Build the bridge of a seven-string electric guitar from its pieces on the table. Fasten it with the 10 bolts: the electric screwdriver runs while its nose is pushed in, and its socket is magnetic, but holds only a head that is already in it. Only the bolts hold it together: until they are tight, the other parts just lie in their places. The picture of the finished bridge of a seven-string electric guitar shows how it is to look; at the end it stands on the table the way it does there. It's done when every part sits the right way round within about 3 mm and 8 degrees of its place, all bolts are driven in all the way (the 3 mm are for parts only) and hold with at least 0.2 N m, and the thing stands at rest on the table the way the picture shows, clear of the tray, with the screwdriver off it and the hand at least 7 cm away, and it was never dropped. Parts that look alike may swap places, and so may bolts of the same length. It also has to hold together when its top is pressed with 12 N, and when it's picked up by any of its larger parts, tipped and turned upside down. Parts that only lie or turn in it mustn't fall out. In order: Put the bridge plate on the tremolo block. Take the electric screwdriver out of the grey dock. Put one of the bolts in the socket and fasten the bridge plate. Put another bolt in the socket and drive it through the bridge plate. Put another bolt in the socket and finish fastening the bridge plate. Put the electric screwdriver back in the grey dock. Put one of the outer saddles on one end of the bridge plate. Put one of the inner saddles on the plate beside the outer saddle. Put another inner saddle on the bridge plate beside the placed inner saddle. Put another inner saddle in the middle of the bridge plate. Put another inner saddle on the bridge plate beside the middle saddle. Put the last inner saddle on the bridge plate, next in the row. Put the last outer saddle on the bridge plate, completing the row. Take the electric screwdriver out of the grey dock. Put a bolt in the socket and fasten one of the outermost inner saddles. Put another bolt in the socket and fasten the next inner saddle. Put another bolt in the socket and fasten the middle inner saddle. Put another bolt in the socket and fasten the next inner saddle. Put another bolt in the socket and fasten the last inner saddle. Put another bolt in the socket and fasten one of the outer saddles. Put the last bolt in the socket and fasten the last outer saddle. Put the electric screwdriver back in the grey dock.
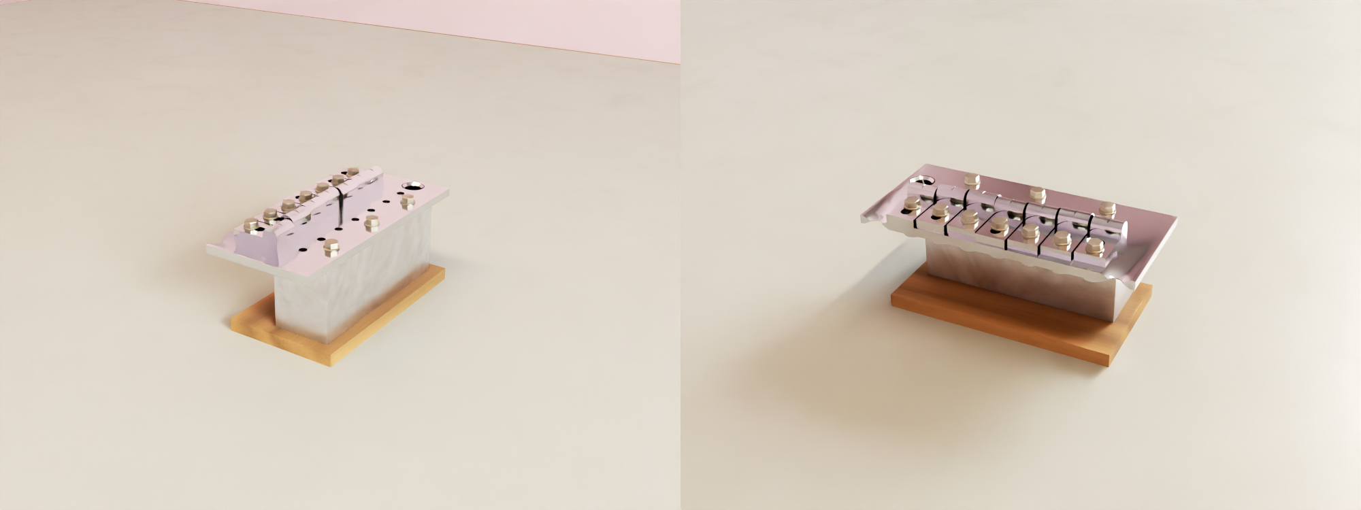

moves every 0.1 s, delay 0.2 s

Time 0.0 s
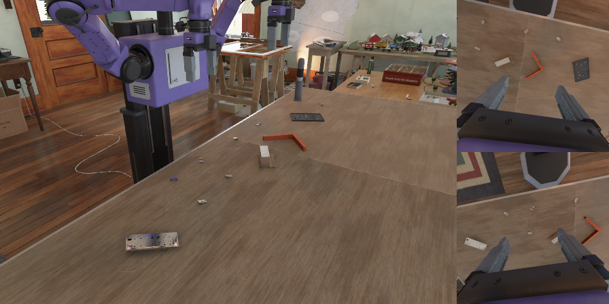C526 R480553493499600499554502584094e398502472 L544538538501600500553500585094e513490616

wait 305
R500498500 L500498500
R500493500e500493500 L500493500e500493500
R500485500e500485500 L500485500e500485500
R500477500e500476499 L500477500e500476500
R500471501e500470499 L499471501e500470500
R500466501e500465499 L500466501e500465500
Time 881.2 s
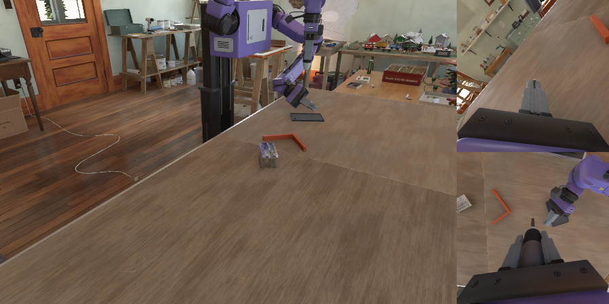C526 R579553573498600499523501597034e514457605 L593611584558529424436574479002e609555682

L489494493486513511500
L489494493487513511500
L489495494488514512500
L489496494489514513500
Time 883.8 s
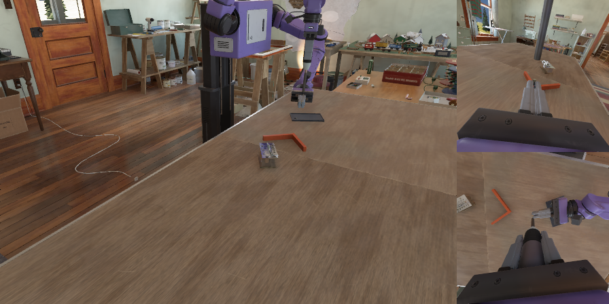C526 R579553573498600499523501597034e514457605 L576604575477513404403498523002e616549690

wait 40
R500503501
R499511501
R498518501
R497521500
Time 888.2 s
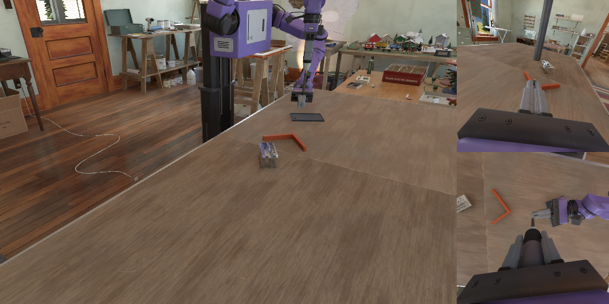C526 R579555574498600499523501597034e515457605 L576604575477513403403498523002e616549690

R497518500
R498512500
R499506501
R499503501
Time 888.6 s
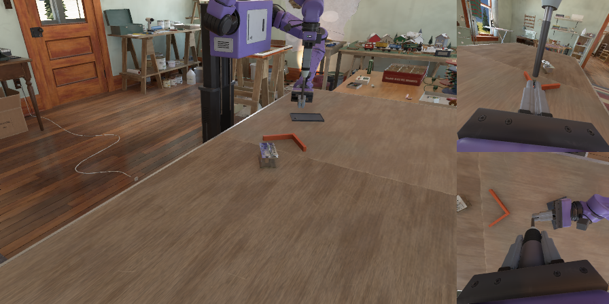C526 R578562573498600499523501597034e518459604 L576604575477513404403498523002e616549690

R499503501 L500499500
R500504500
R500505500
R500505500
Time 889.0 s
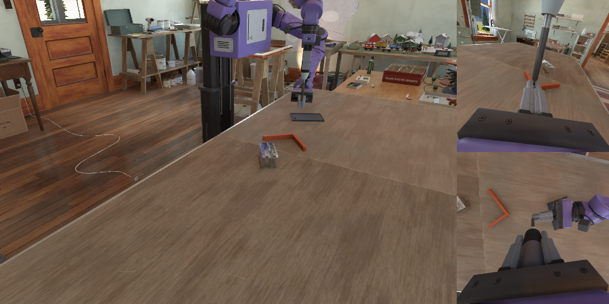C526 R578563574498600499523501597034e518459603 L576604575477513404403498523003e616549690

R499505501
hold
hold
hold
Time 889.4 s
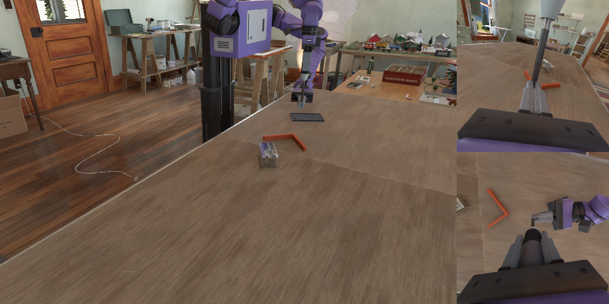C526 R578564573499600499523501597034e519459603 L576604575477513404403498523003e616549690

R500500500 L500497500499500500509
R500497500 L499497500
R500496501 L499498500
hold
